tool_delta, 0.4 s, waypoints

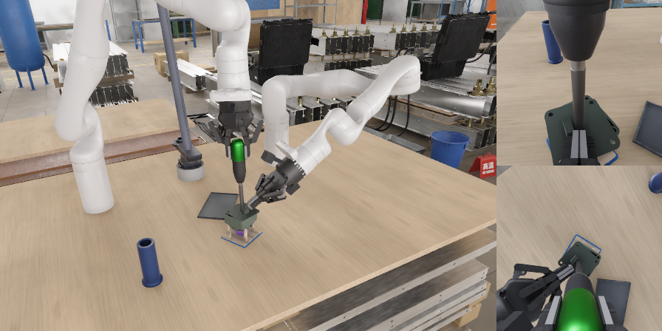R -37 348 829, 1 100 -1, -100 2 8, 32. L 2 506 845, -78 54 -33, -38 1 92, 0. Camera 605, -1 43 90, 100 3 0

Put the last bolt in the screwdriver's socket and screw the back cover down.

R499502506498500500468 L496500501500499500501
